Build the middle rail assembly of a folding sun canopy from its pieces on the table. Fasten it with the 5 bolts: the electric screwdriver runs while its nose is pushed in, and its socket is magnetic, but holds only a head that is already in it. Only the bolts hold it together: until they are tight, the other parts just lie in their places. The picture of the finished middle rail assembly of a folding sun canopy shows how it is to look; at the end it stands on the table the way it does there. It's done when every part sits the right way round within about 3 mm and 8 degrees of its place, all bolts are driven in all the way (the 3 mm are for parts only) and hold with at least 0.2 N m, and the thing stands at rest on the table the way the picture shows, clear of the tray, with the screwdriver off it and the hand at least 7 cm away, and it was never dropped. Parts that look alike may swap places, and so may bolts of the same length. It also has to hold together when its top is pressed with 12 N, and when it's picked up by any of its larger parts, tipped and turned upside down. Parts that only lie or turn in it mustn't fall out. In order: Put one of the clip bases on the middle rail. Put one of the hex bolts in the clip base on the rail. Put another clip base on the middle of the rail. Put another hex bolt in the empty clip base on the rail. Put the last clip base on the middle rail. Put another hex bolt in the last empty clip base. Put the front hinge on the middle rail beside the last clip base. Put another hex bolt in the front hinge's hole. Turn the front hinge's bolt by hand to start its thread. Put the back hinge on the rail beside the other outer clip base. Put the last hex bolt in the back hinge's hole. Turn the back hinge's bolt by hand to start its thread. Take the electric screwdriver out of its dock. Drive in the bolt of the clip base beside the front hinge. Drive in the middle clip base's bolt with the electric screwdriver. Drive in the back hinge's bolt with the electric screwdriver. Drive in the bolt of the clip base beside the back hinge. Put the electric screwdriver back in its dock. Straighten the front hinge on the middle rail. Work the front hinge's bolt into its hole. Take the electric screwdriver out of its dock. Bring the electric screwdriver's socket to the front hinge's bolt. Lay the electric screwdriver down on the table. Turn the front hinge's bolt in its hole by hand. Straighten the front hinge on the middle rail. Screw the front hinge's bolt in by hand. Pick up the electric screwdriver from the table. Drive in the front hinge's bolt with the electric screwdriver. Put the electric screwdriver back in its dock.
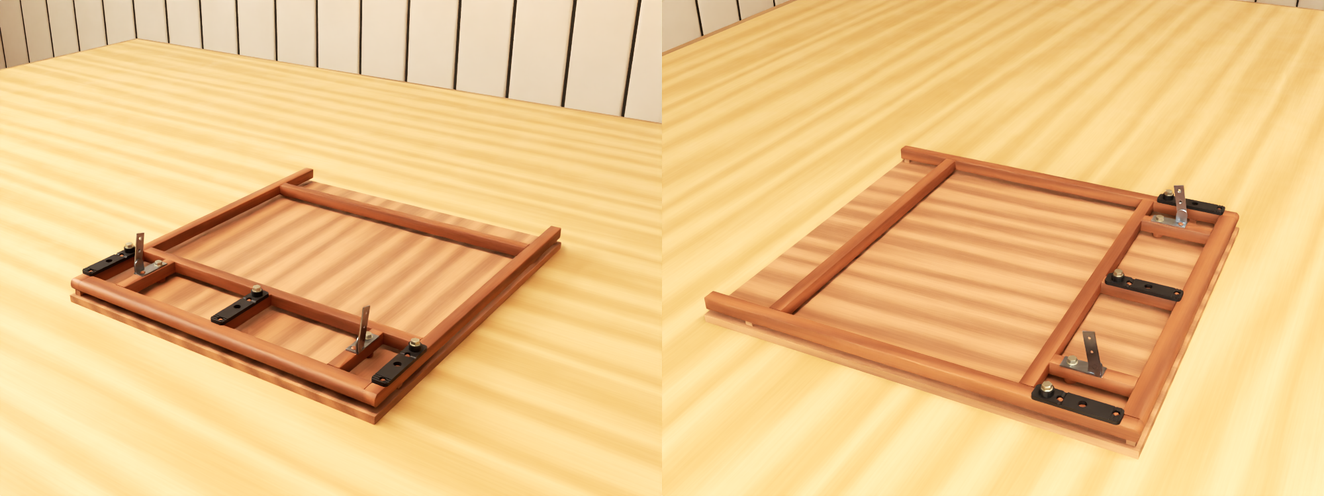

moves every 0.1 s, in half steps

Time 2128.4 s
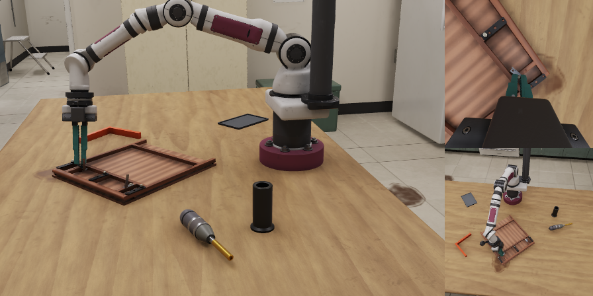C519 R409617563496597477401493488005

hold
hold
R505512497
R505514497
R505518495
R505520495
R505522495
R506526493
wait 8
R506526493500498498500
hold
R506526493500496498500
hold
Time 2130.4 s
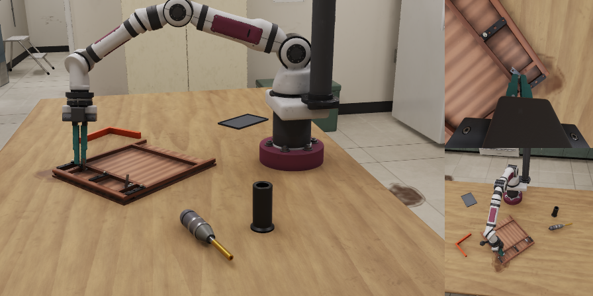C519 R409617563496597477401493488005

R505526495500496498500
hold
R505526495500496500500
hold
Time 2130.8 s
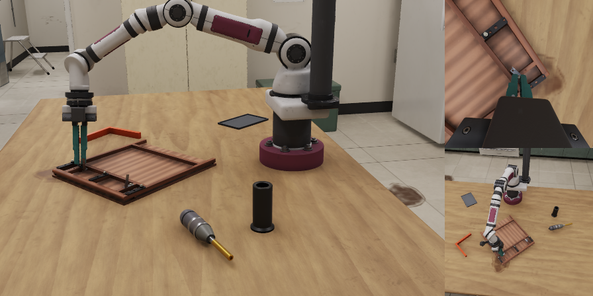C519 R409617563496597477401492486005

R505526495502496498500
hold
R505526495500496498500
hold
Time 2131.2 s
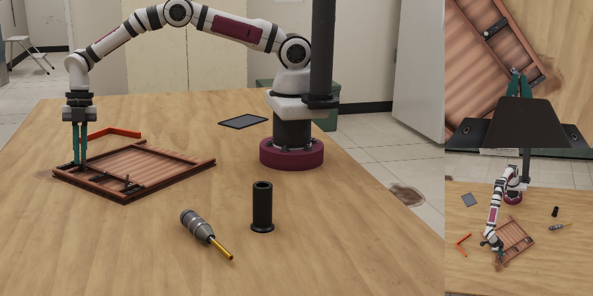C519 R409617563496597477401492485005

R505526495500496498500
hold
R505526495502494500500
hold
